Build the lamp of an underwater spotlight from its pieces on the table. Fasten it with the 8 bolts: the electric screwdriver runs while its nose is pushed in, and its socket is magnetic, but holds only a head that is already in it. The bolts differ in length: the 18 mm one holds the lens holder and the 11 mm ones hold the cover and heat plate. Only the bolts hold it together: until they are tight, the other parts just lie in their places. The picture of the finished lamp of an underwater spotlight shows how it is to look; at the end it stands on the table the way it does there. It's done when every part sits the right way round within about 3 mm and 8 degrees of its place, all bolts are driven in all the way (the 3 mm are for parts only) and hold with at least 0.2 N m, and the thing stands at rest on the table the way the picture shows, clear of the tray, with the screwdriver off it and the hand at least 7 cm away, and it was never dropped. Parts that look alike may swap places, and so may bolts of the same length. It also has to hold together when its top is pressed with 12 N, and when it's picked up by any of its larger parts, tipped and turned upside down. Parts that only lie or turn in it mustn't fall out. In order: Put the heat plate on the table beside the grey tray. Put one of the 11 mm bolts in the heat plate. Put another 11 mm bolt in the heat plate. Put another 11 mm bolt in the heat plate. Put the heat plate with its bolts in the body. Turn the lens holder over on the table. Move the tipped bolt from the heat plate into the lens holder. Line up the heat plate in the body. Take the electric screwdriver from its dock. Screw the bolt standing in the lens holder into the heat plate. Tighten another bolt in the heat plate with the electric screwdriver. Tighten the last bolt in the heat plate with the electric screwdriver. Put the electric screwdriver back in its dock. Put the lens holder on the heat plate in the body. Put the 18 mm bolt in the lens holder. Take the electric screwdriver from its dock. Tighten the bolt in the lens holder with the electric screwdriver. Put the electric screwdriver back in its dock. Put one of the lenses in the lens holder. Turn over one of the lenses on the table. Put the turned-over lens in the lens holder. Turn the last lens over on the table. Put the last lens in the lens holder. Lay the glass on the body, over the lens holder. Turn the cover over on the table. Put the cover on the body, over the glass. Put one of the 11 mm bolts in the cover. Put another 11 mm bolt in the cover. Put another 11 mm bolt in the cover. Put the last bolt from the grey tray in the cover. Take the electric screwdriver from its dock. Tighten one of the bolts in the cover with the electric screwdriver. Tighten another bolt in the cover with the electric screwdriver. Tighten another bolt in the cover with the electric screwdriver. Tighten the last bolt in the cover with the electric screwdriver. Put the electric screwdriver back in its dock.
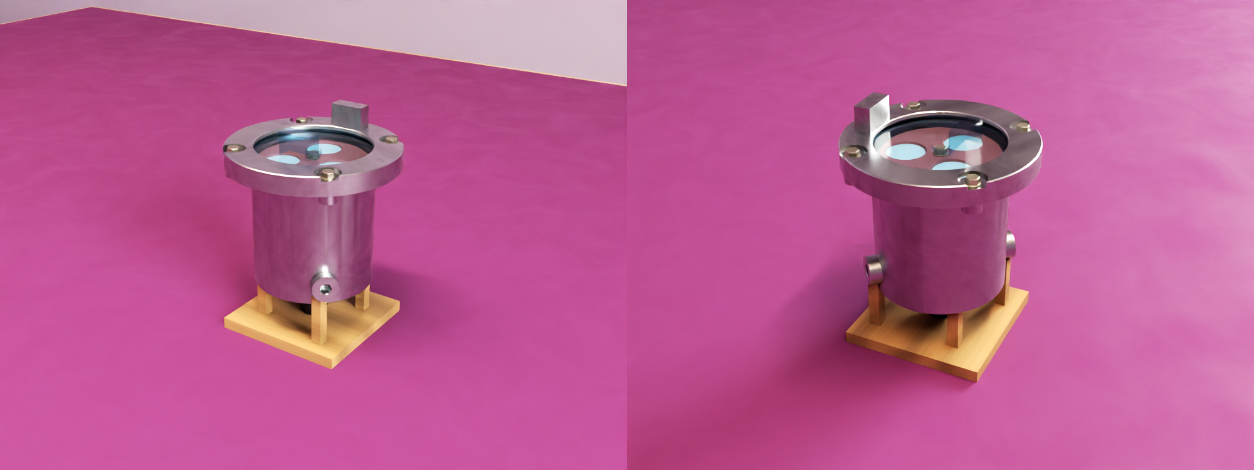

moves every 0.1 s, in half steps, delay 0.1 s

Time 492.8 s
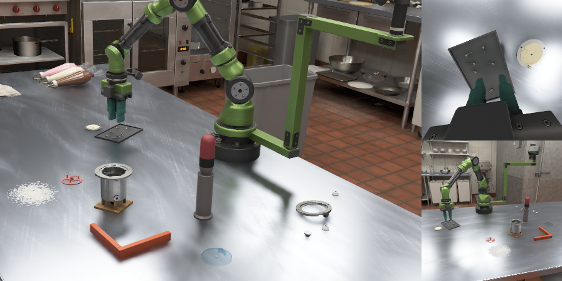C522 R428654678499600501414499551026e481547651

R511500491500440500500
R511500491500440500500e509494503
R510500489500440500500
R508498490500440500500
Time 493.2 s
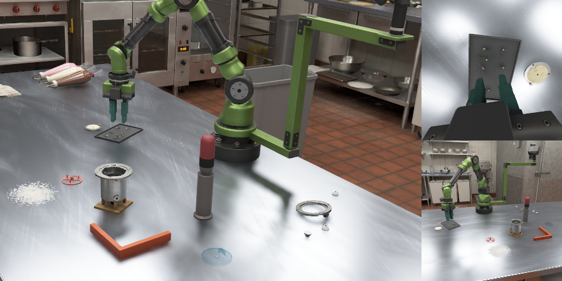C522 R431654676499600501400499507026e484545653

R507502493500442500500
R509508492500446500500
R507512493500456500500
R504516495500468500500
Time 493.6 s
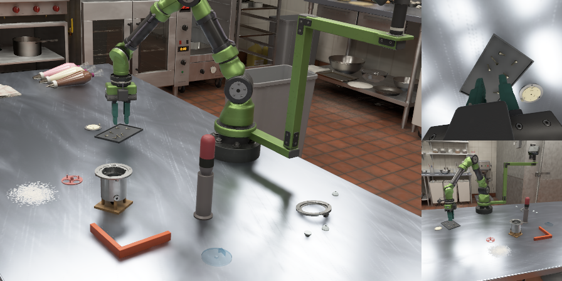C522 R432655674499600500406499465026e486544655

R502518496499482498500
R502514499
R499508498500498500500
hold
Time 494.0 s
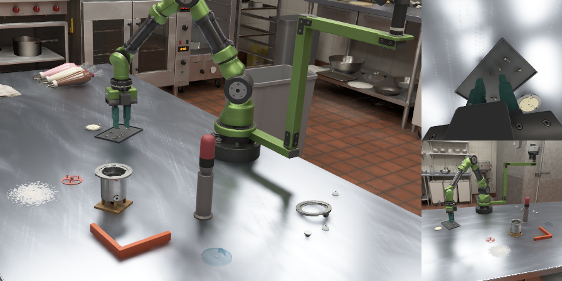C522 R433658674500600500411500454026e484545656

hold
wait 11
R501504502500500500494
R502510503
R500516504500500500485
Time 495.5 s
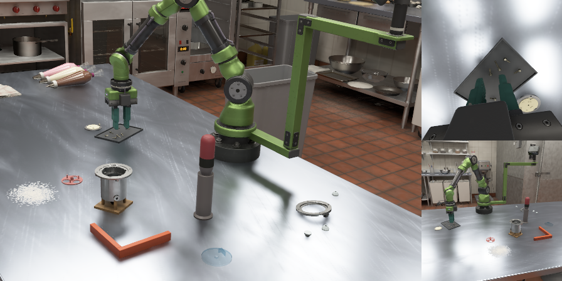C522 R432659674500600500411500454026e484546656

R499520506
R499520506
R499516503
R498512501
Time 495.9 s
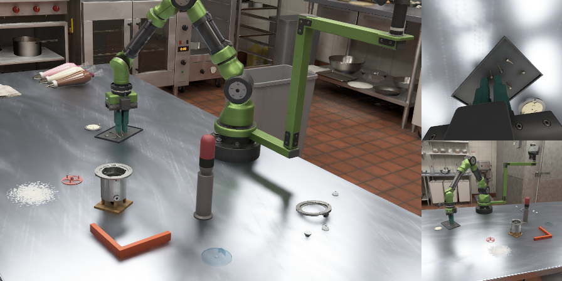C522 R432663675500600500411500454011e481548657

R500508500
R500504500
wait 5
R500502500500500500489
hold
hold
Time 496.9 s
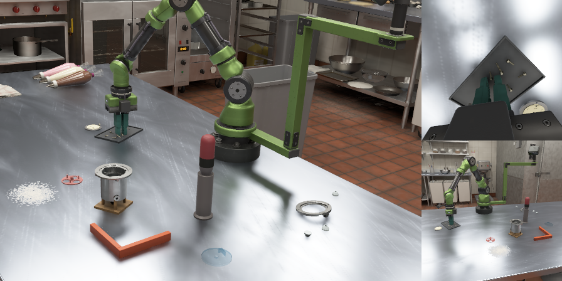C522 R432664675499600500411500454011e480548658

hold
hold
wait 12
R500498500
R502494499
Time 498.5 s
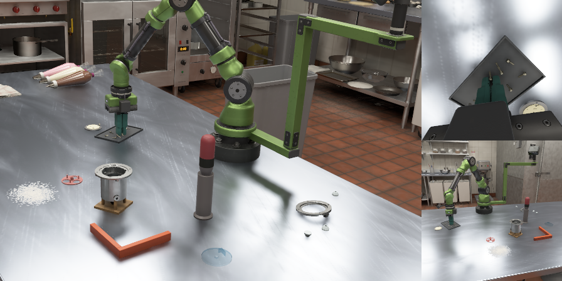C522 R432664675499600500411500454006e480548658

R496484498500502500500
R485472495500508500500
R472464490500518500500
R458462482500528500500
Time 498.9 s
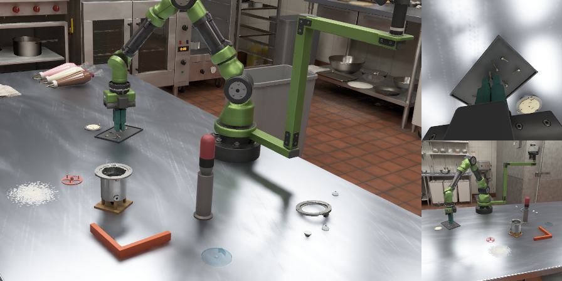C522 R430660674499600500409499458006e482547657

R444468476506538501500
R439480475513544501500
R442492480524542501500
R447496489536536501500
